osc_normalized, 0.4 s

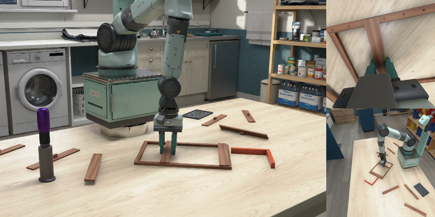R 329 -32 779, -1 0 -100, 69 72 0, 29. Camera 1345 -839 1243, -77 59 -24, 61 79 1

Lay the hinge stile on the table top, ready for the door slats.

[0.019, 0.013, -0.015, 0.000, 0.000, 0.000, 0.99]
